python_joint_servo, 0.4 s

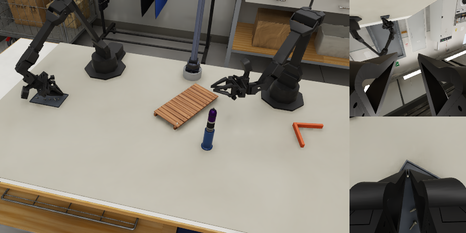R joints -31 25 106 15 84 -160, 341 -580 18, -33 51 -80, 84 54 -1, 6. L joints 35 0 141 138 59 10, 333 134 196, 34 -94 1, 91 33 26, 36. Camera 1261 138 887, -72 -12 -69, -21 98 4
right.servo_j([-0.549, 0.434, 1.844, 0.263, 1.469, -2.801])
right.gripper.move(0.006)
left.servo_j([0.617, 0.005, 2.455, 2.415, 1.033, 0.169])
left.gripper.move(0.036)

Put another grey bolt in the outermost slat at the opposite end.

right.servo_j([-0.504, 0.320, 1.895, 0.277, 1.486, -2.814])
right.gripper.move(0.002)
